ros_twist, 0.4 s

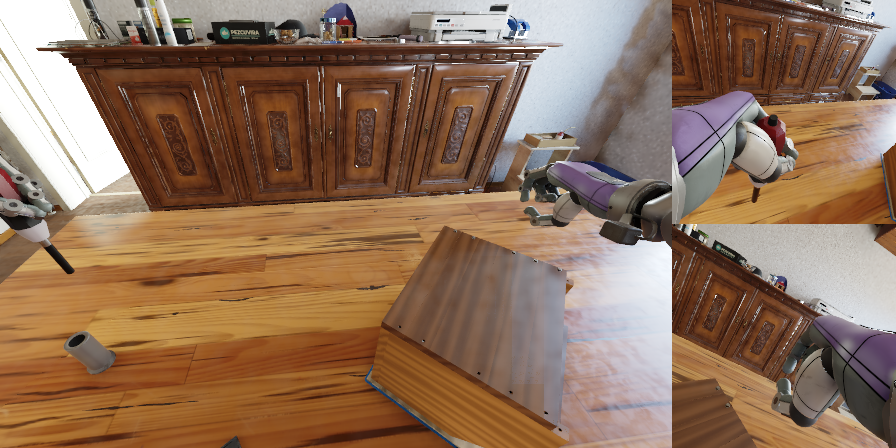R 540 -349 303, 52 12 -85, 85 0 52, 2, tips 18 34 107, 18 59 108, 6 43 74, -10 41 66. L 479 376 365, -3 -70 -72, -100 1 4, 0, tips 15 -40 123, 23 -47 124, 6 -44 120, -11 -43 54. Base. Head -3 38. Camera 173 -2 567, 78 -4 -62, -5 -100 0

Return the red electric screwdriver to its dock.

right_twist: {linear: {x: 0.000, y: 0.000, z: 0.000}, angular: {x: 0.00, y: 0.00, z: 0.00}}
right_gripper: {position: 0.002}
right_thumb: {thumb_x: 0.000, thumb_y: 0.000, thumb_z: 0.000}
right_index: {index_x: 0.000, index_y: 0.000, index_z: 0.000}
right_middle: {middle_x: 0.000, middle_y: 0.000, middle_z: 0.000}
right_ring: {ring_x: 0.000, ring_y: 0.000, ring_z: 0.000}
left_twist: {linear: {x: 0.000, y: 0.000, z: 0.000}, angular: {x: 0.00, y: 0.00, z: 0.00}}
left_gripper: {position: 0.000}
left_thumb: {thumb_x: 0.000, thumb_y: 0.000, thumb_z: 0.000}
left_index: {index_x: 0.008, index_y: -0.020, index_z: 0.012}
left_middle: {middle_x: 0.000, middle_y: 0.000, middle_z: 0.000}
left_ring: {ring_x: 0.000, ring_y: 0.000, ring_z: 0.000}
cmd_vel: {linear: {x: -0.007, y: 0.092}, angular: {z: 0.125}}
head: {pan: 0.00, tilt: 0.00}
